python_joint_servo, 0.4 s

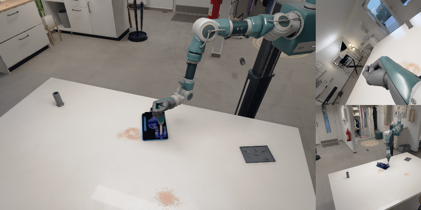R joints 48 97 -125 83 147 69 82, 230 -774 225, 91 -41 -9, -41 -91 0, 0, tips 34 65 102, 20 39 66, 6 36 69, -9 30 67, -21 28 66. Torso joints 785. Base. Camera 874 -909 886, -73 16 -66, 21 98 0
arm.servo_j([0.834, 1.691, -2.186, 1.450, 2.571, 1.210, 1.437])
arm.gripper.move(0.000)
arm.move_thumb(0.034, 0.065, 0.102)
arm.move_index(0.020, 0.039, 0.066)
arm.move_middle(0.006, 0.036, 0.069)
arm.move_ring(-0.009, 0.030, 0.067)
arm.move_little(-0.021, 0.028, 0.066)
torso.move(0.785)
base.move(0.000, 0.000, 0.000)

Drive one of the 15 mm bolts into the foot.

arm.servo_j([0.836, 1.696, -2.177, 1.455, 2.572, 1.199, 1.424])
arm.move_thumb(0.033, 0.067, 0.101)
arm.move_index(0.019, 0.044, 0.056)
arm.move_middle(0.005, 0.042, 0.055)
arm.move_ring(-0.010, 0.041, 0.051)
arm.move_little(-0.023, 0.040, 0.047)
